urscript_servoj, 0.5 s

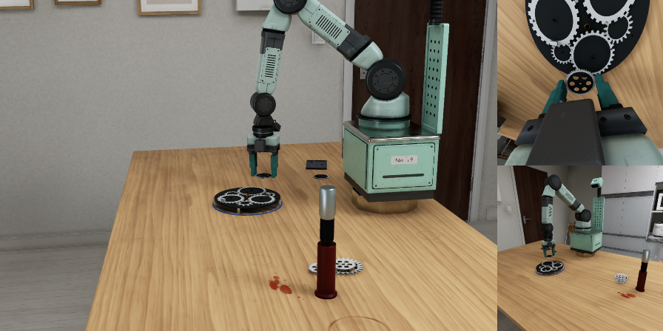R joints 21 44 4 127 -19 10 -63, 350 -141 80, -1 0 -100, 90 -44 0, 57. Camera 613 1656 594, -11 -96 -26, -99 12 -2
servoj([0.3695, 0.7693, 0.0753, 2.2176, -0.3398, 0.1706, -1.0960])
rq_move(101)

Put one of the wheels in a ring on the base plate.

servoj([0.1109, 0.8123, 0.0692, 2.1954, -0.3665, 0.1470, -1.0497])
rq_move(128)
